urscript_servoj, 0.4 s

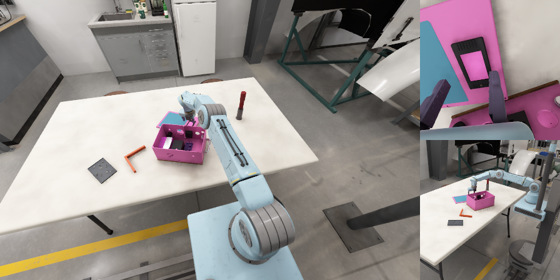R joints -4 79 15 41 -45 70 -144, 776 88 824, 9 -11 -99, -57 -82 4, 60. Torso joints 580. Base. Camera 13 166 1561, 61 -16 -78, -25 -97 0
servoj([-0.0734, 1.3750, 0.2677, 0.7109, -0.7880, 1.2164, -2.5219])
rq_move(44)
set_torso([0.580])
set_base([0.000, 0.000, 0.0000])

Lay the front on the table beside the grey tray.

servoj([-0.0761, 1.4274, 0.2658, 0.6579, -0.7873, 1.2132, -2.5317])
rq_move(42)
set_base([0.000, 0.000, -0.0001])
